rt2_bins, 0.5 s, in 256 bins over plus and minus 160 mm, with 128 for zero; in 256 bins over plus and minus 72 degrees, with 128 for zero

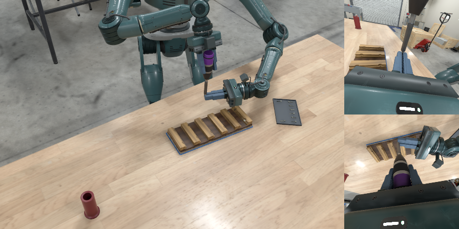R 487 1 235, 39 11 -91, -26 97 0, 36. L 482 10 98, -8 -99 -8, -100 8 0, 2. Base. Camera 1403 -338 949, -70 16 -70, 22 98 1

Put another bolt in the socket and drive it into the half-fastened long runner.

0 127 128 123 128 128 128 255 128 128 128 127 127 128 243 128 128 128
